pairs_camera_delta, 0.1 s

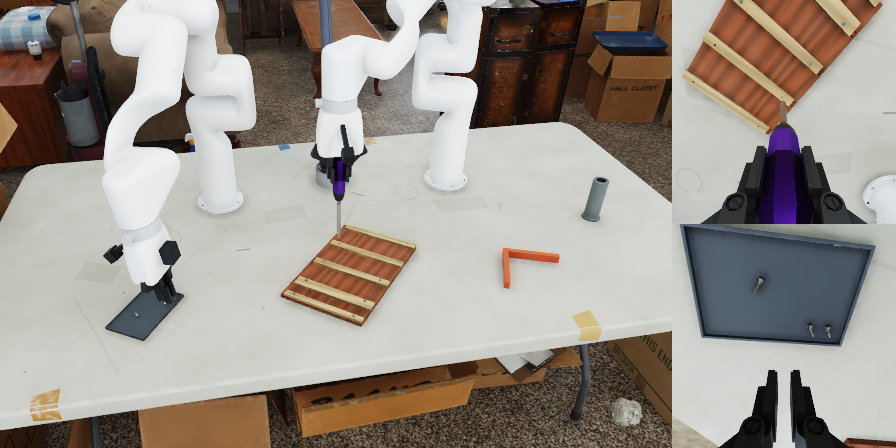R -355 134 1195, 11 81 57, 26 -58 77, 10. L 7 -122 1318, 0 84 53, -98 10 -16, 27. Camera 861, 0 -83 -56

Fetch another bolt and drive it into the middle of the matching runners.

R: position x=-28 y=+14 z=-6 rotation rx=+0.7 ry=+13.8 rz=+13.9 | L: position x=+0 y=-1 z=+0 grip=-26
